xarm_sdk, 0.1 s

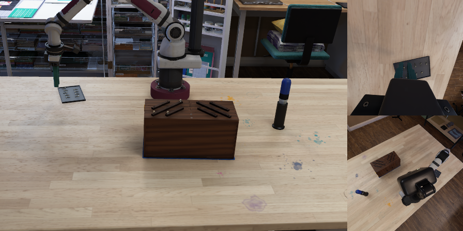R 50 -470 76, -11 -5 -99, -99 0 11, 10. Camera 1669 -161 808, -87 9 -48, 8 100 4
arm.set_servo_cartesian([50.0, -469.5, 76.3, 174.0, -3.0, -89.9])
arm.set_gripper_position(111)

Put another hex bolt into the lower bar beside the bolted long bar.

arm.set_servo_cartesian([-3.2, -471.2, 62.3, 172.7, -1.7, -79.9])
